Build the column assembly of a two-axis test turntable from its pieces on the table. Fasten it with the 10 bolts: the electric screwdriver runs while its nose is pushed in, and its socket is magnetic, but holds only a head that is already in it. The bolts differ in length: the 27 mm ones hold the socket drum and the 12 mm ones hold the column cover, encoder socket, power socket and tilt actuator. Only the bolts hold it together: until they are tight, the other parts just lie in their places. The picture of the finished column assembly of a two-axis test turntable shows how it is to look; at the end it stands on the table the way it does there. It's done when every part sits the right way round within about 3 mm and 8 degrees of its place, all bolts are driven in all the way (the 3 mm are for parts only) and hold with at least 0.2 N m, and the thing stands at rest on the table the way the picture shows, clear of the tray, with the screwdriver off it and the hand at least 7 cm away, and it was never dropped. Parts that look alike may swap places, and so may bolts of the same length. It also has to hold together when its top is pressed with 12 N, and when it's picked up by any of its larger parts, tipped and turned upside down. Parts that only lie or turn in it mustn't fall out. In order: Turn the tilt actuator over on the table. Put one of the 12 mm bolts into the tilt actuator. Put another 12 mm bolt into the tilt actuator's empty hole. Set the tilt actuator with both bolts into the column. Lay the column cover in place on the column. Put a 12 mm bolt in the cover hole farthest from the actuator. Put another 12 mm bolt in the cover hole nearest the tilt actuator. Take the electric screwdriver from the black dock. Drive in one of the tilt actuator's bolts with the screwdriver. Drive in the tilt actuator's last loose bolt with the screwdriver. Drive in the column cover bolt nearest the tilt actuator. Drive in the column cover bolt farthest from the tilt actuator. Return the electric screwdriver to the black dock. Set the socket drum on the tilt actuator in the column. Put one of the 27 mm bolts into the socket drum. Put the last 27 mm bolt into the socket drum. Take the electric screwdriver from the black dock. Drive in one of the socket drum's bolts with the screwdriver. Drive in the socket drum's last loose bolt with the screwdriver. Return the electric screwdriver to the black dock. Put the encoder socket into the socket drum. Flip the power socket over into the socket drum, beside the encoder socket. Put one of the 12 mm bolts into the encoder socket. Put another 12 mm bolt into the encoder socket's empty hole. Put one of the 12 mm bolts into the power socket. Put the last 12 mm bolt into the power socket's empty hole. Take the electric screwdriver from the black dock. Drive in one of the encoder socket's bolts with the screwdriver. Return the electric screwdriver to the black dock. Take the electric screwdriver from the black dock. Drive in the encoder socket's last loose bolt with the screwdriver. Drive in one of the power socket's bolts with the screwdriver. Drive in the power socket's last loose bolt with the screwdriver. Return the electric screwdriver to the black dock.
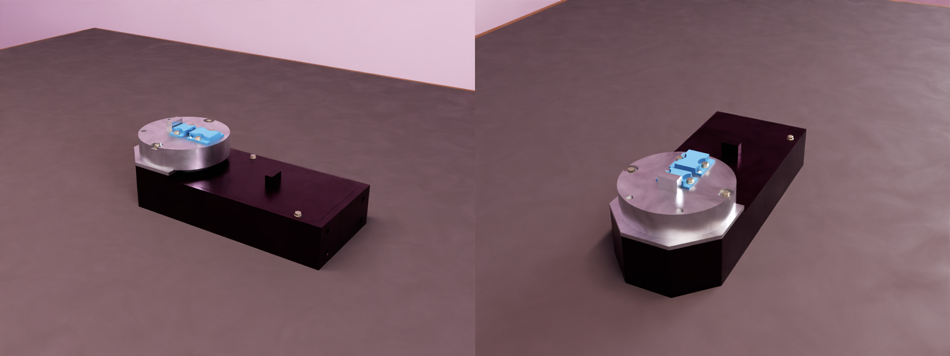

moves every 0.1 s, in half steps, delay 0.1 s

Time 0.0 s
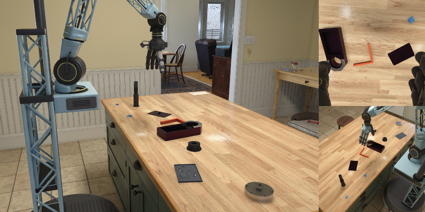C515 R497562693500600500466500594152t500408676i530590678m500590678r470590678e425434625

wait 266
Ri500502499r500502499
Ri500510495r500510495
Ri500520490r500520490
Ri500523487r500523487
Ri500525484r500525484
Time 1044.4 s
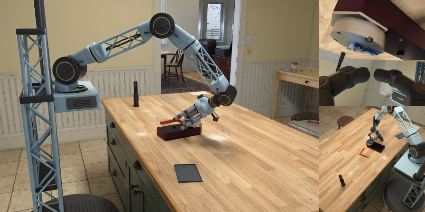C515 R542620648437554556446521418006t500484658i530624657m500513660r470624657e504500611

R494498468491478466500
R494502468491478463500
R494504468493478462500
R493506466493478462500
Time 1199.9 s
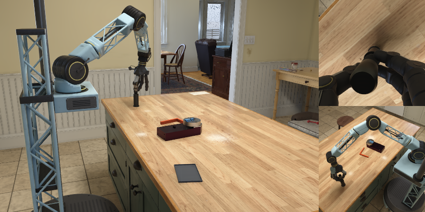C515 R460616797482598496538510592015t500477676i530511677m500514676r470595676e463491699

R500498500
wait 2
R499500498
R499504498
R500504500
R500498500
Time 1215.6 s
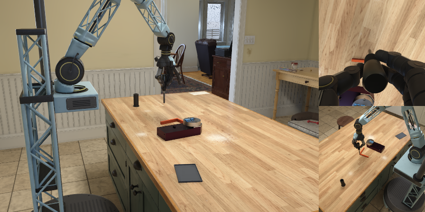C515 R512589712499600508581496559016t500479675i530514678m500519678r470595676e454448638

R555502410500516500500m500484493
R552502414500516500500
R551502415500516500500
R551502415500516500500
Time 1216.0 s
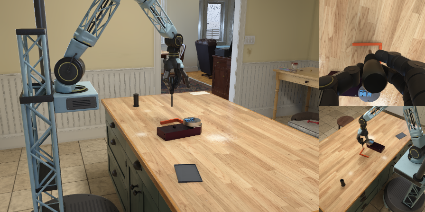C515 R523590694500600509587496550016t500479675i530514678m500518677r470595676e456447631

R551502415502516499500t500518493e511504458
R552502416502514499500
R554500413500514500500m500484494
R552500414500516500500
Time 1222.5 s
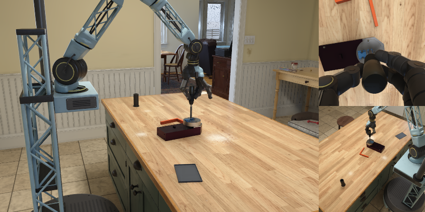C515 R547596655502599510596495526016t500479675i530514677m500518677r470595676e464452614

hold
hold
R498502501
hold
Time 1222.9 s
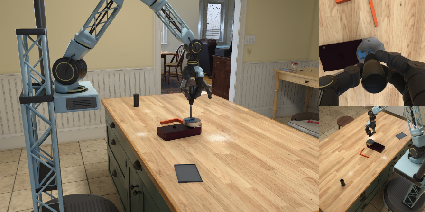C515 R547596655503599510596495526016t500479675i530514677m500518677r470595676e464452614

hold
hold
hold
hold
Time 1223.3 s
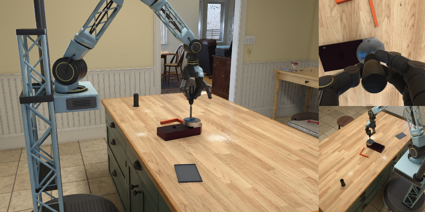C515 R547596655503599510596495526016t500479675i530514677m500518677r470595676e464452614

hold
hold
hold
hold
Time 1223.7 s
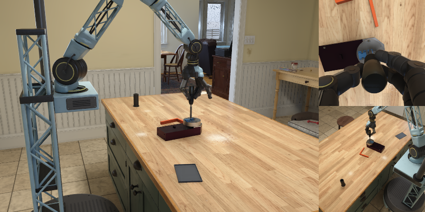C515 R547596655503599510596495526016t500479675i530514677m500518677r470595676e464452614

hold
hold
hold
hold
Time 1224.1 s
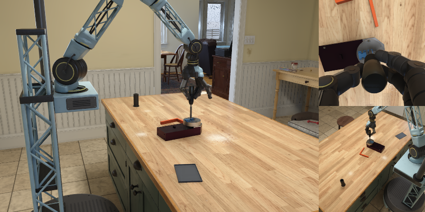C515 R547596655503599510596495526016t500479675i530514677m500518677r470595676e464452614

hold
hold
R500504500
R500506500
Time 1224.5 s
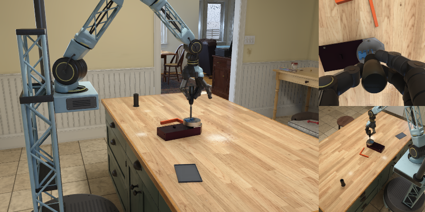C515 R547596655503599510596495526016t500479675i530514677m500518677r470595676e464452614

hold
R498506501
R498506501
R500508500
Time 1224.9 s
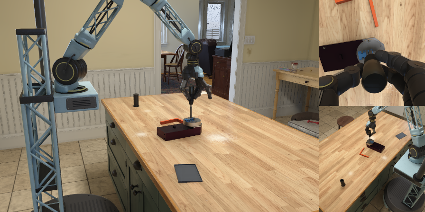C515 R547596655503599510596495526016t500479675i530514677m500518677r470595676e464452614

hold
R500506500
hold
R500506500
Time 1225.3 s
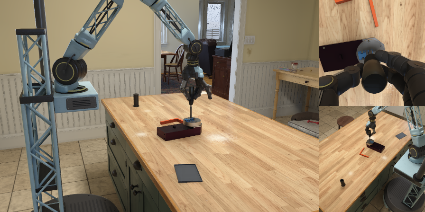C515 R547597655502599510596495526016t500479675i530514677m500518677r470595676e465452614

R500506500
R500508500
hold
hold
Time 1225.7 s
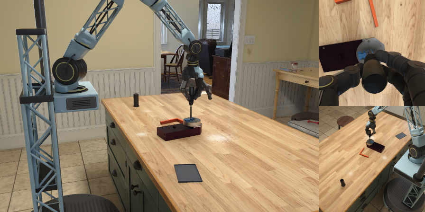C515 R547597655503599510596495526016t500479675i530514677m500518677r470595676e465452614

hold
R498508501
hold
hold
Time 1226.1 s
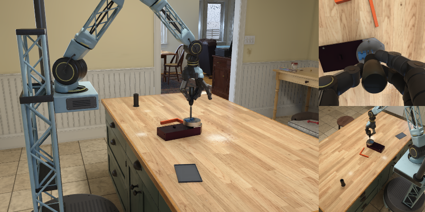C515 R547597655503599510596495526016t500479675i530514677m500518677r470595676e465452614

hold
R500508500
hold
hold
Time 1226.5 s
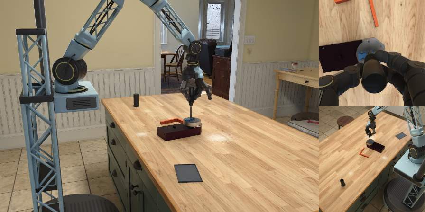C515 R547597655503599510596495526016t500479675i530514677m500518677r470595676e465453614

hold
R500508500
hold
hold
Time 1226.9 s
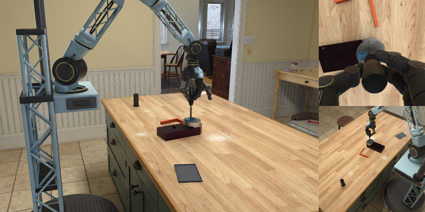C515 R547598655503599510596495526016t500479675i530514677m500518677r470595676e465453614

R499508498
hold
hold
hold
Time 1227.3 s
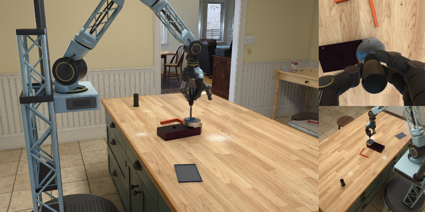C515 R547598655503599511596495526016t500479675i530514677m500518677r470595676e465453614

R498508501
hold
R500508500
R500508500
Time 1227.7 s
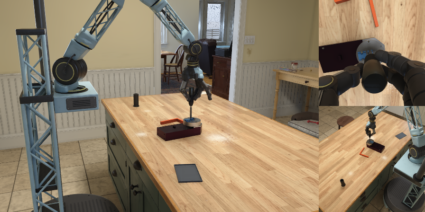C515 R547598655503599511596495526016t500479675i530514677m500518677r470595676e465453614

hold
hold
hold
R500510500
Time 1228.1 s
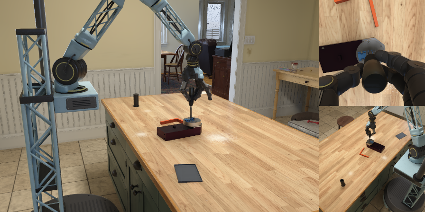C515 R547598655503599510596495526016t500479675i530514677m500518677r470595676e465453614

hold
hold
R497506499
hold
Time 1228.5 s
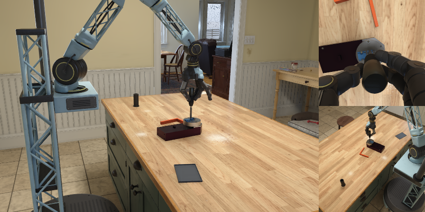C515 R547598655503599511596495526016t500479675i530514677m500518677r470595676e466453614

R500508500
hold
hold
hold
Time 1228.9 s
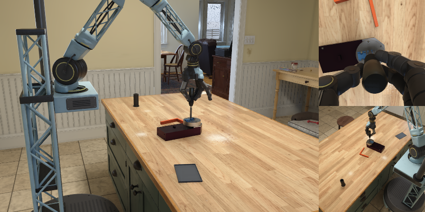C515 R547598655503599511596495526016t500479675i530514677m500518677r470595676e466453614

hold
hold
R497510499
hold
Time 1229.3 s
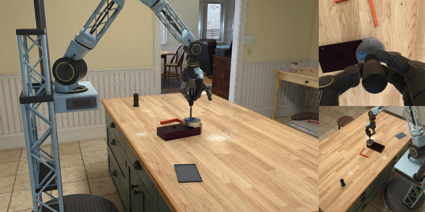C515 R547598655503599511596495526016t500479675i530514677m500518677r470595676e466453614

R498508501
hold
hold
hold
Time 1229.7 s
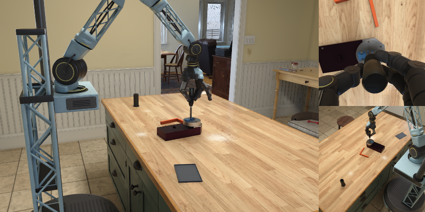C515 R547598655503599511596495526016t500479675i530514677m500518677r470595676e466453614

hold
hold
Re490492575
R499504498
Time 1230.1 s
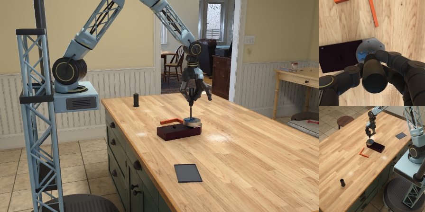C515 R547599655503599511596495526016t500479675i530514677m500518677r470595676e466453614

R501500502
R500494500
R500488496
R498484501
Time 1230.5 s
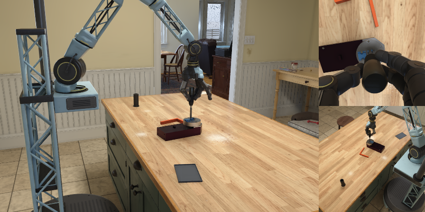C515 R547597655502599511596495526016t500479675i530514677m500518677r470595676e463451623

R499480503
R502484499
hold
R500498500
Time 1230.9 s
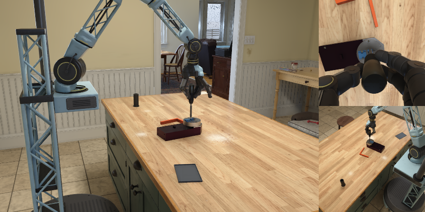C515 R547595655503599510596495526016t500479675i530514677m500518677r470595676e462450623

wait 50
R499498498
R496494490
R495490480
R491488466499500503500
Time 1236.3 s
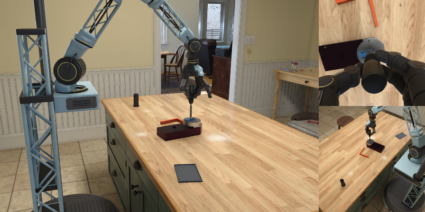C515 R547594655502599510596495526016t500479675i530514677m500518677r470595676e461450623

R488488458
R487490461
R490494469
R496498482
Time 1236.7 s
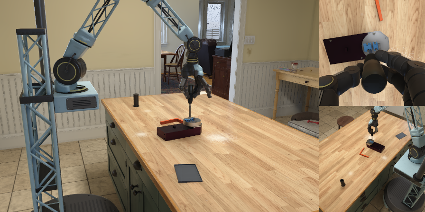C515 R544592647501599510596496526016t500479675i530514677m500518677r470595676e459448620

hold
hold
hold
hold
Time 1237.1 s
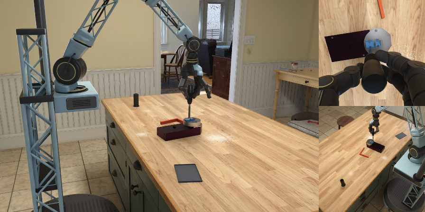C515 R544592645501599510596496526016t500479675i530514677m500518677r470595676e458447619

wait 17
R499500503
R498502504
R499506506
R500510504
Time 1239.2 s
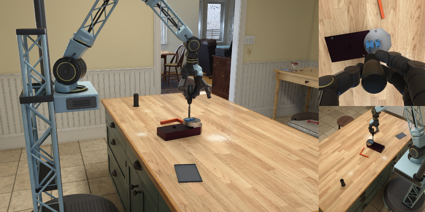C515 R544593645501600510596496526016t500479675i530514677m500518677r470595676e458448619

R500510504
R499508503
R498504501
hold
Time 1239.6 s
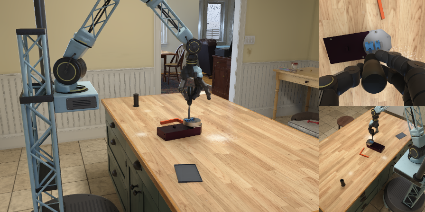C515 R544595646501600510596496526016t500479675i530514677m500518677r470595676e460448619

hold
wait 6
R500500500
R500504500
R500506500
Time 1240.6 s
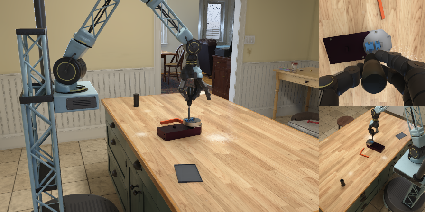C515 R544595646501600510596496526016t500479675i530514677m500518677r470595676e460449619

R500508500
R500508500
hold
hold
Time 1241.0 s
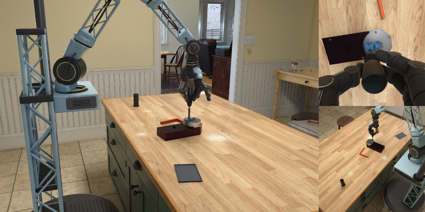C515 R544596646501599510596496526016t500479675i530514677m500518677r470595676e461449619

R498506501
hold
R500506500
R500506500
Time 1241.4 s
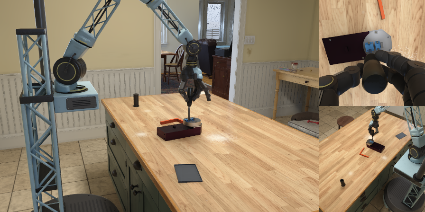C515 R544596646501599510596496526016t500479675i530514677m500518677r470595676e461449619

hold
hold
R499506498
hold
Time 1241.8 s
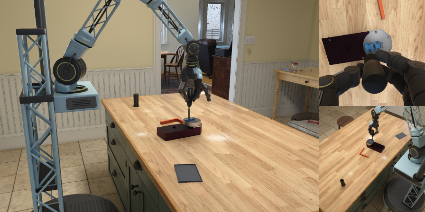C515 R544597646501599510596496526016t500479675i530514677m500518677r470595676e461449619

R500506500
hold
R498506501
hold
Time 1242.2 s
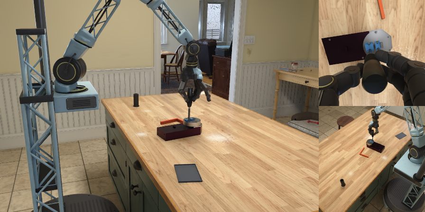C515 R544597646501599510596496526016t500479675i530514677m500518677r470595676e461449619

hold
R500508500
hold
hold
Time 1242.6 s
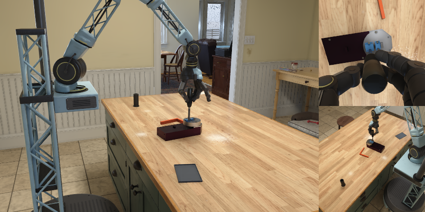C515 R544597646501599510596496526016t500479675i530514677m500518677r470595676e461449619

hold
hold
hold
hold
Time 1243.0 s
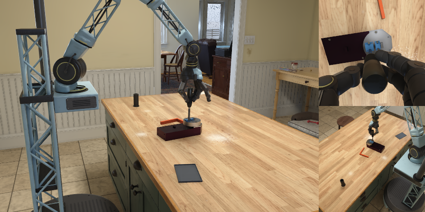C515 R544597646501599510596496526016t500479675i530514677m500518677r470595676e461450619

R498508501
hold
hold
hold
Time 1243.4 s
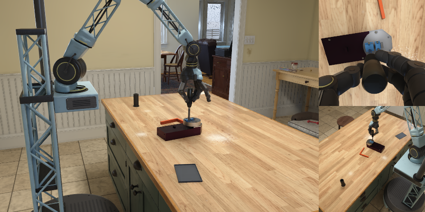C515 R544598646501599510596496526016t500479675i530514677m500518677r470595676e461450619

hold
hold
hold
R500508500
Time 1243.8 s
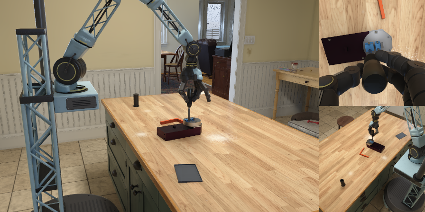C515 R544598646501599510596496526016t500479675i530514677m500518677r470595676e461450619

hold
hold
hold
hold
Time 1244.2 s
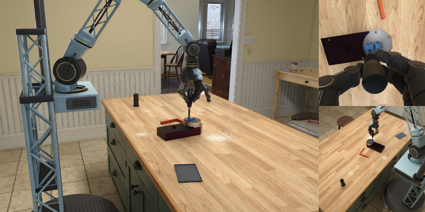C515 R544598646501599510596496526016t500479675i530514677m500518677r470595676e461450619

hold
hold
R497508499
hold
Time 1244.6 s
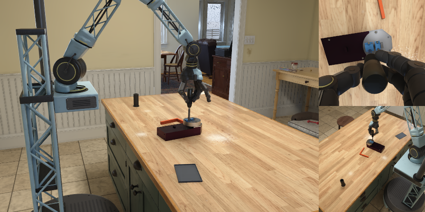C515 R544598646501599510596496526016t500479675i530514677m500518677r470595676e462450619

Ri500487495
hold
hold
hold
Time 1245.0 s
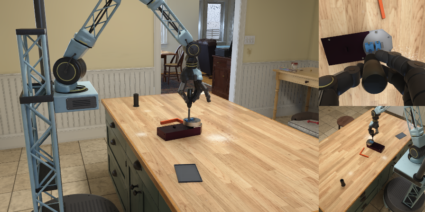C515 R544598646501599510596496526016t500479675i530514677m500518677r470595676e461450619

R500508500
hold
hold
hold
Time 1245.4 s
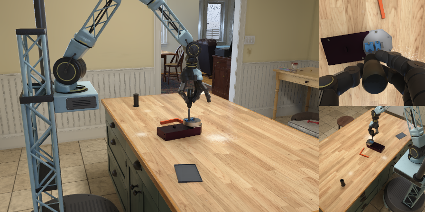C515 R544598646501599510596496526016t500479675i530514677m500518677r470595676e462450619

hold
hold
hold
hold
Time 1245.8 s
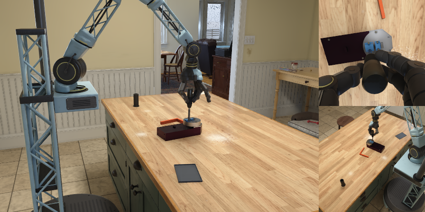C515 R544598646501599510596496526016t500479675i530514677m500518677r470595676e462450619

hold
hold
Re501502528
R498504501
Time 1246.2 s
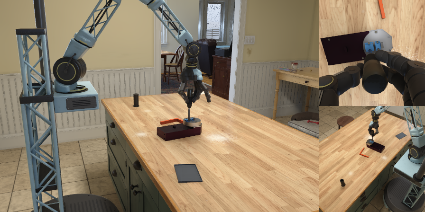C515 R544598646501599510596496526016t500479675i530514677m500518677r470595676e462450619

R499500503
R499494498
R500486500
R499482503
